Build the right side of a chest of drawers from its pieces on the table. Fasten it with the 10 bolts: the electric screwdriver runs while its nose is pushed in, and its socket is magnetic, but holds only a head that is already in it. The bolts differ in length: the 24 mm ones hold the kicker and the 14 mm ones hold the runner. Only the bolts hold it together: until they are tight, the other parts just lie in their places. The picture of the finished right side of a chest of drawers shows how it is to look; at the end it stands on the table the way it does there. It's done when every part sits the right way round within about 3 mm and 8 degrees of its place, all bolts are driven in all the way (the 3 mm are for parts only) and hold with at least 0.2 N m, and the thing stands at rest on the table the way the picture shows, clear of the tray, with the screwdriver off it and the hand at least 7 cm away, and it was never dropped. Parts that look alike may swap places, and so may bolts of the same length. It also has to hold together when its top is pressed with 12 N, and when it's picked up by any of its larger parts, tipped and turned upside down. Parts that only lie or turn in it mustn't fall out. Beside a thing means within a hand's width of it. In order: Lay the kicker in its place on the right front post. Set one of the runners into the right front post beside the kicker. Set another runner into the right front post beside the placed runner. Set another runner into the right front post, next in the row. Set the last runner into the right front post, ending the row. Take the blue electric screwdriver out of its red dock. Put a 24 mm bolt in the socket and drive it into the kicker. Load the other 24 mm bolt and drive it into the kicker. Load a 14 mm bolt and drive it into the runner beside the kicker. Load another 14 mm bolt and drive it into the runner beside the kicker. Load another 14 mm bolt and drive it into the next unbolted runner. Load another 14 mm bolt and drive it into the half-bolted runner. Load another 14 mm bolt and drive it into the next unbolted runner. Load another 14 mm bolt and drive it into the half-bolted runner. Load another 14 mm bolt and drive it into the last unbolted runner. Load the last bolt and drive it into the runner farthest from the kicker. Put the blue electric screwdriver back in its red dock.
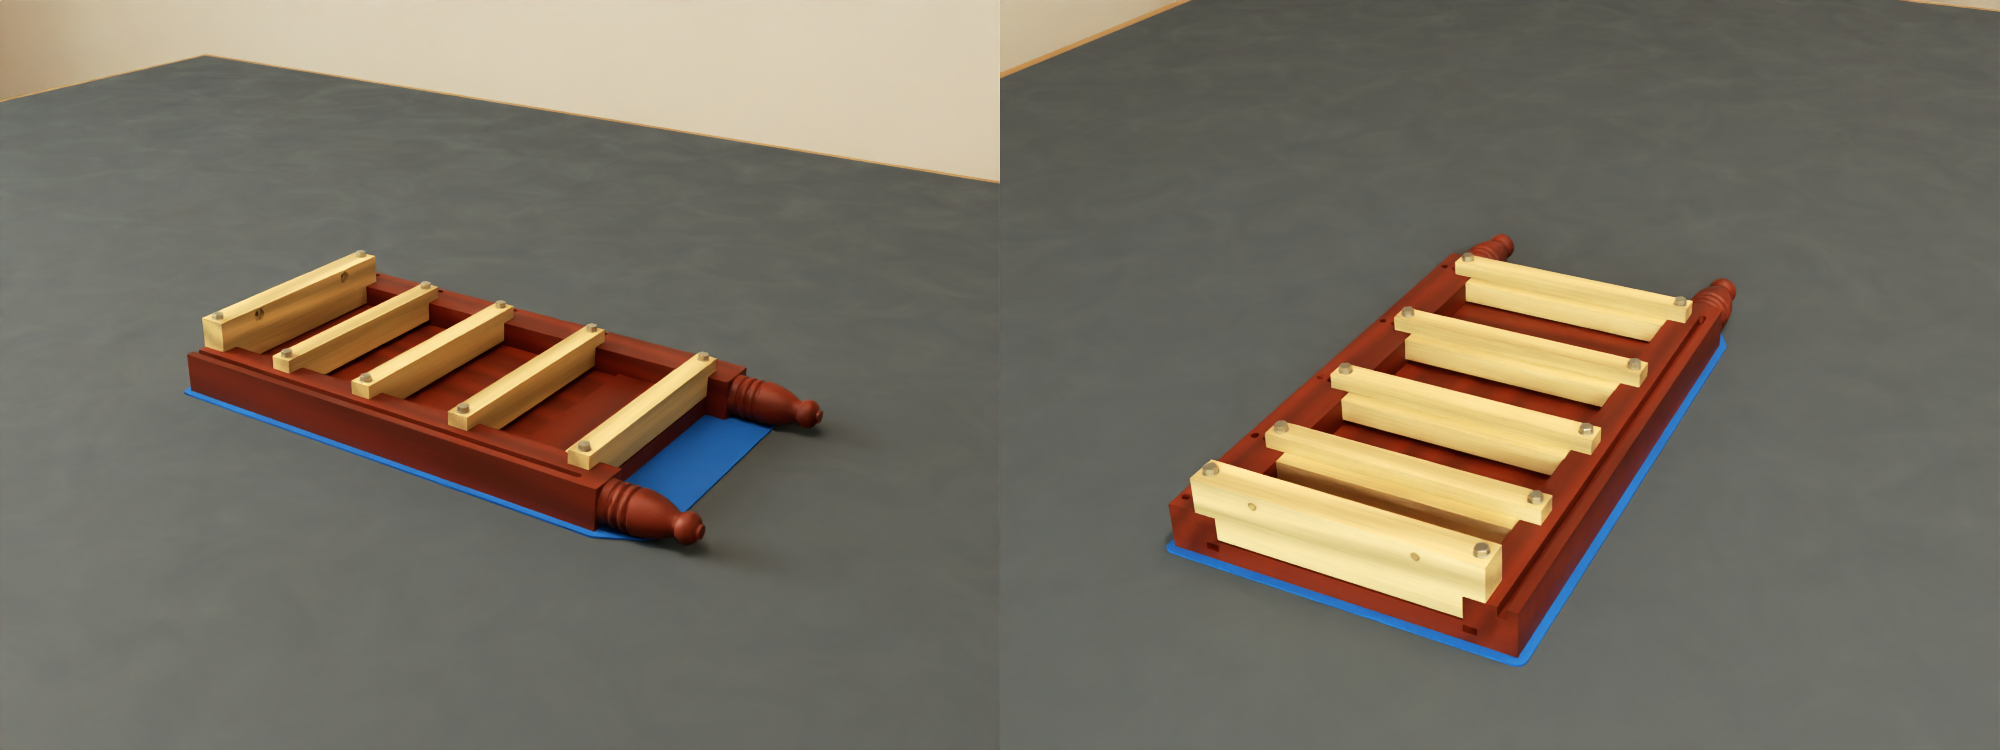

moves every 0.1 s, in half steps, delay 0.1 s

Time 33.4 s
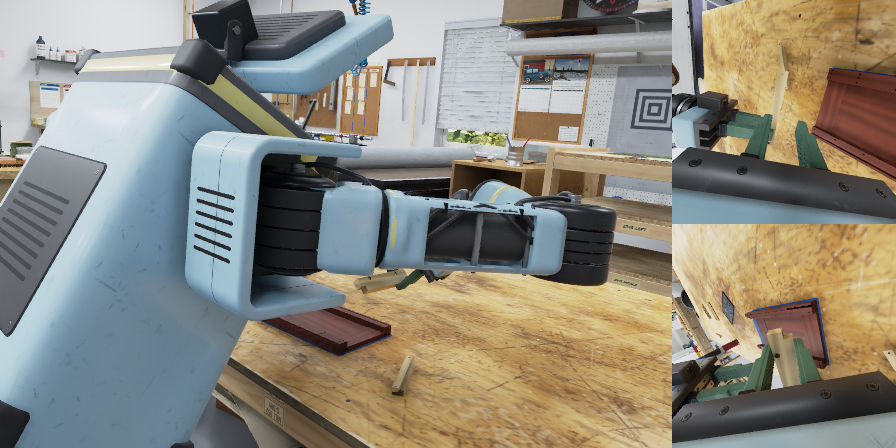C511 R534580520452571551547570447028e572534417 L520572518547571448452570553031e421537572

L503504497
R499500502
hold
hold
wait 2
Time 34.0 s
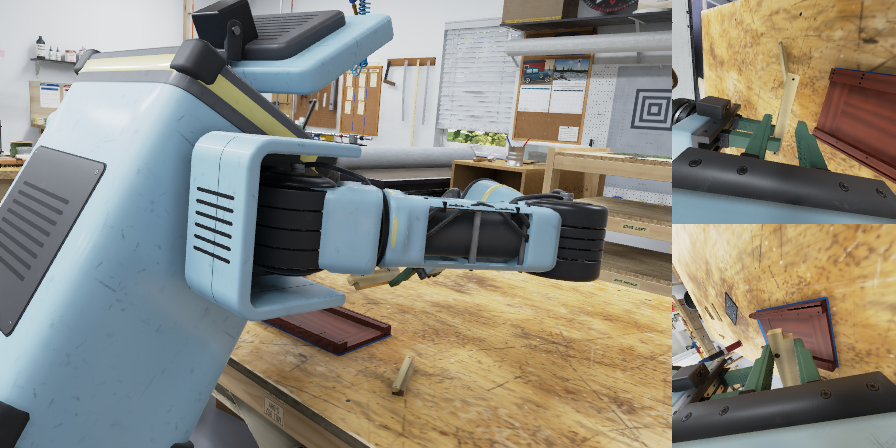C511 R532579522452571552547571447028e572534418 L520573518547571448452570553031e421537572

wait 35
L503504497
L505508494
L508512491497500500500
L511514488
L512516486
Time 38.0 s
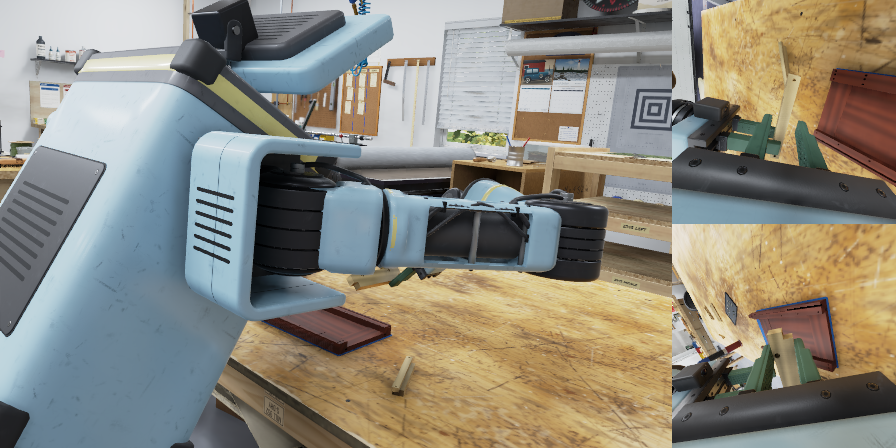C511 R532579522452571552547571447028e572534418 L522575516547571447452571552031e423539572

L512516486
L509514489e513500498
L507510495
L504504498
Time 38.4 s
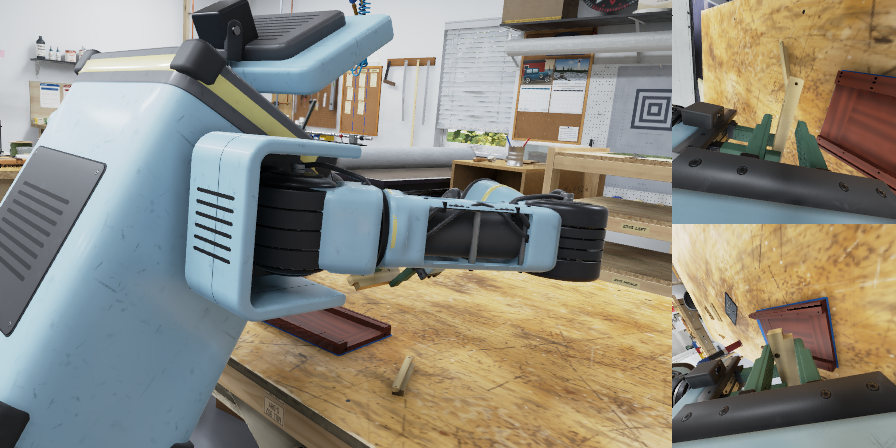C511 R532580522452571552547571447028e572535418 L524578514547571447452571552031e426539571

hold
hold
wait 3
L500500500500500500468
hold
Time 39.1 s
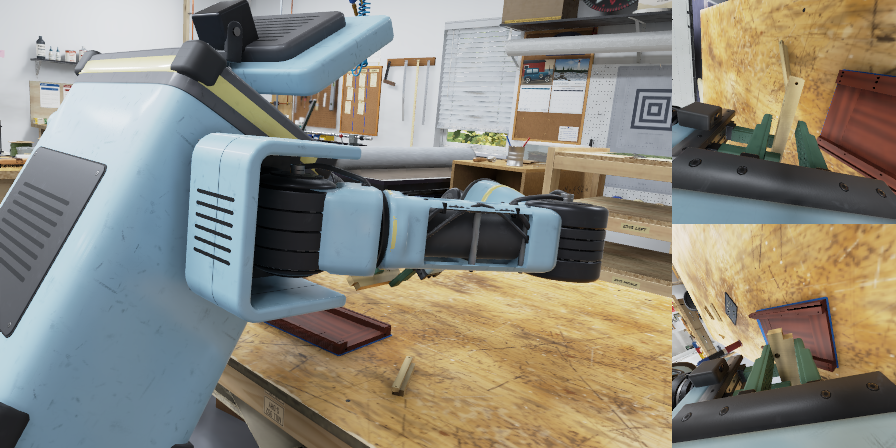C511 R532579522452571552547571447028e572535418 L524579514547571447452571552024e426539571

hold
hold
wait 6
R500500500500500500517
hold
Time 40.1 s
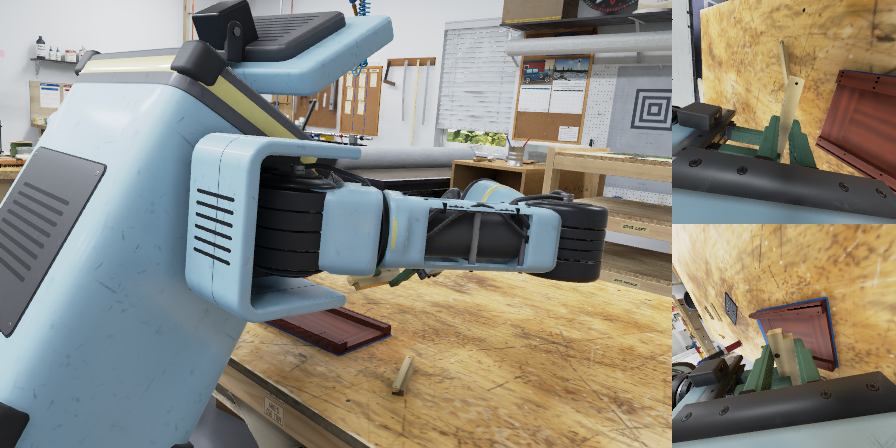C511 R532579522452571552547571447032e572535418 L524579514547571447452571552014e426539571

hold
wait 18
R501498498
R505492497
R509484492
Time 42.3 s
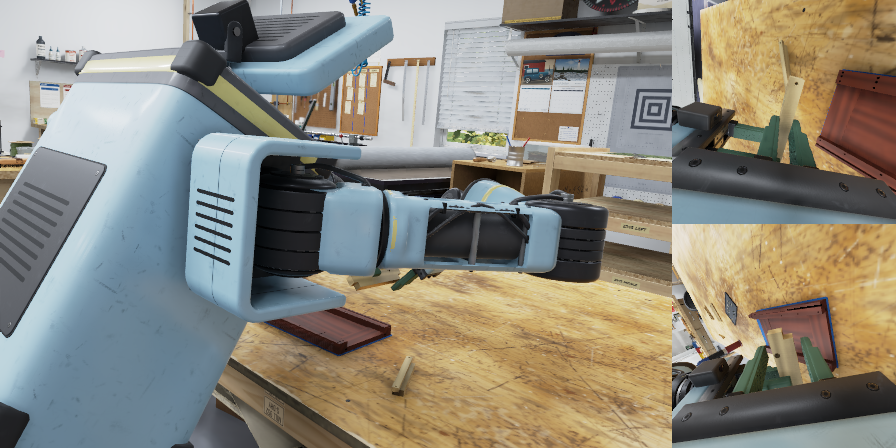C511 R532579522452571552547571447045e572534417 L524579514547571447452571552014e426539571

R515476483
R520472477
R528470471
R535472469 L500502500501504498500
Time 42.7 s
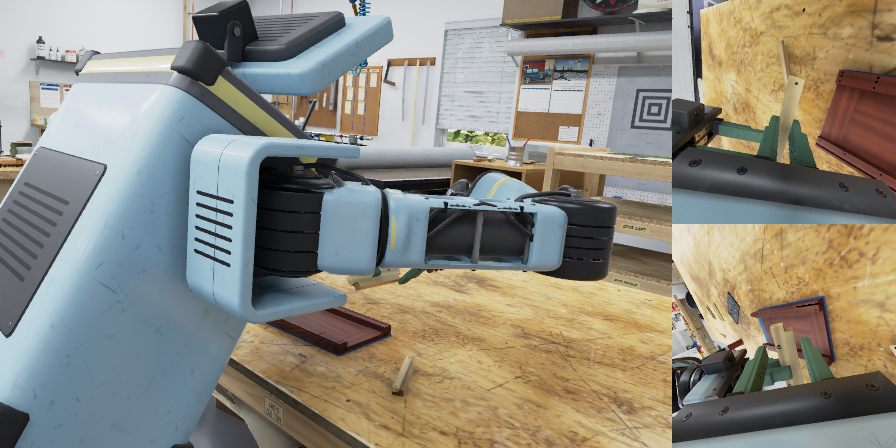C511 R536574518452571552548571447045e573532412 L524579514547571447452571552014e426539571

R543478466e506488460 L500504500510512495500
R550486464 L500508500519522490500
R556494461 L500514500533540484500
R558500461 L500520500543554479500
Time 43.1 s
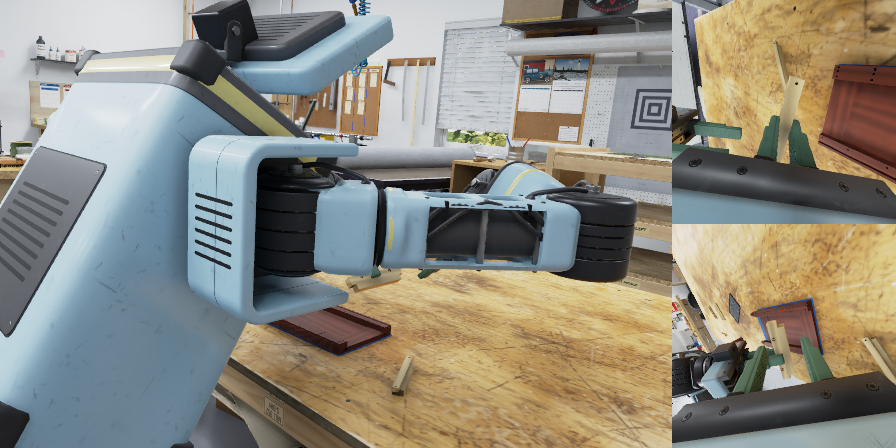C511 R546569510452571552547571447045e575531403 L524580514545573449464567565014e429539570

R554500465 L499522502545562479500e528490493
R546500472 L497522503548568478500
R531500480 L497522500545570479500
R519500487 L499524502543570482500
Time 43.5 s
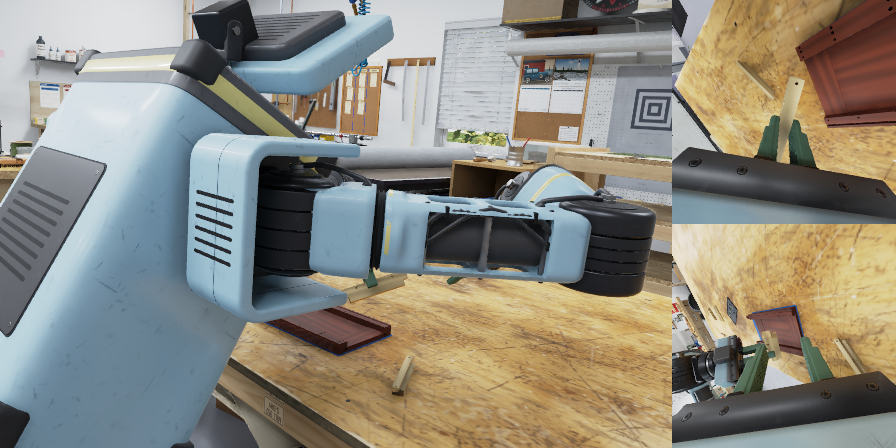C511 R557569502452571552547571447045e575532397 L524585514534583457514541590014e435538568

R508500497 L499522502540572485500e533490489
L499520502537574485500
L499518502536576486500
L499518502533578489500e533490484
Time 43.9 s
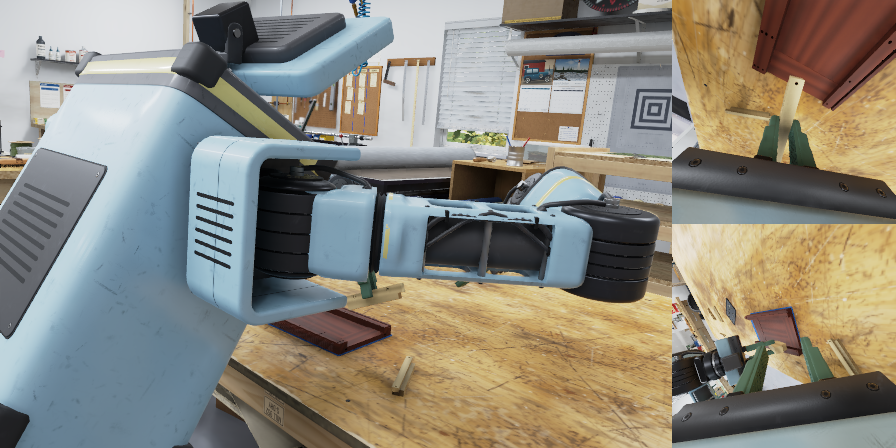C511 R559569501452571552547571447045e575532397 L524590514523591466565511575014e442537566

L500522503531580492500
R500502500 L500522503528580493500
L496522502525582496500e530494484
L497518503524582497500
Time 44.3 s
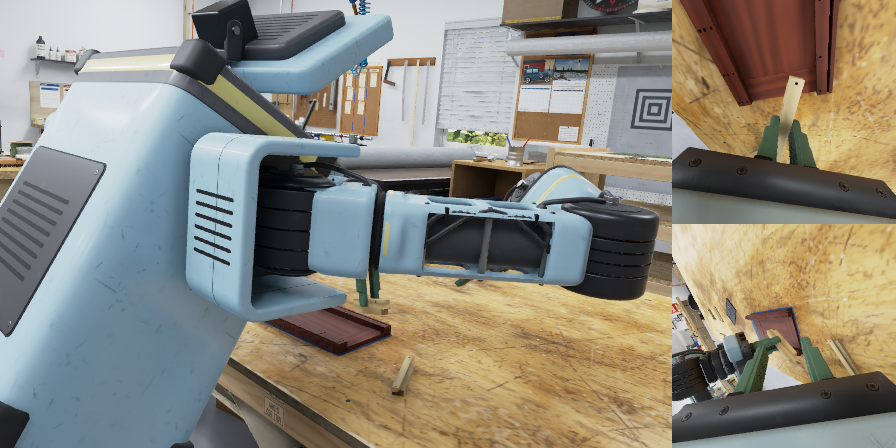C511 R559569502452571552547571447045e575532397 L523594515511597477597494524014e449536562

L499518502520582499500
L499520502518582500500e531496480
L499520502516580503500
L499516502512572505500
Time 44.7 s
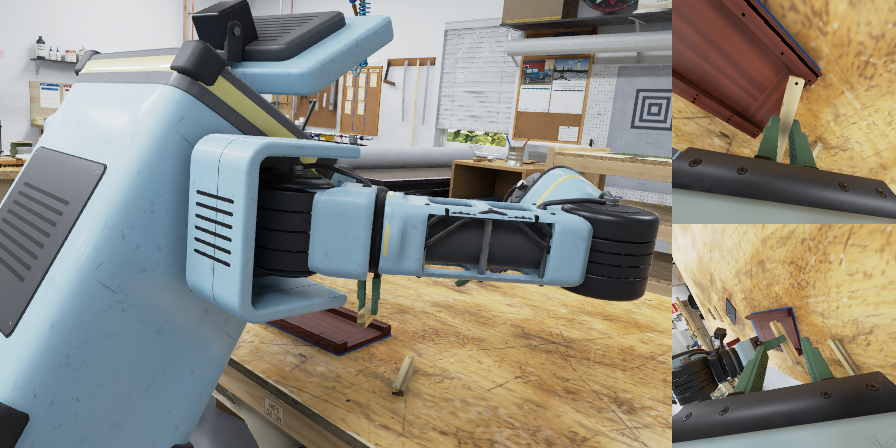C511 R559569502452571552547571447045e575532397 L523599515500599488592495461014e456535557

L499512502507554504500
L499506502506534502500
L499502502502516501500
L500500500500504500500
